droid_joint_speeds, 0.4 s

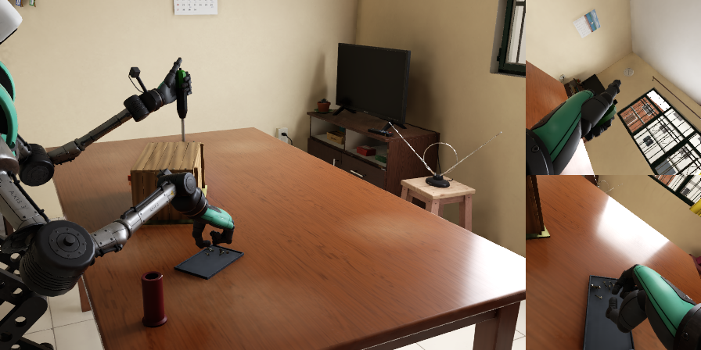R joints 36 42 -44 107 36 -62 39, 525 -128 32, -3 17 -99, 98 18 0, 0, tips 17 37 106, 18 57 108, 7 44 74, -10 40 66, -22 39 59. L joints 27 26 2 100 -38 -26 146, 666 389 367, 93 -28 23, -25 -95 -16, 0, tips 67 -95 79, 21 -37 81, 6 -28 71, -11 -29 70, -29 -44 75. Torso joints 233. Base. Camera 156 -1243 582, 39 87 -30, 91 -41 0

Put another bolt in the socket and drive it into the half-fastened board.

[0.00, 0.00, 0.00, 0.00, 0.00, 0.00, 0.00, 1.00, 0.000, 0.000, 0.000, 0.000, 0.000, 0.000, 0.000, 0.000, 0.000, 0.000, 0.000, 0.000, 0.000, 0.000, 0.000, 0.00, -0.01, 0.01, -0.01, -0.02, 0.01, 0.01, 1.00, 0.000, 0.000, 0.000, 0.000, 0.000, 0.000, 0.000, 0.000, 0.000, 0.000, 0.000, 0.000, 0.000, 0.000, 0.000, 0.000, 0.000, 0.000, 0.000]
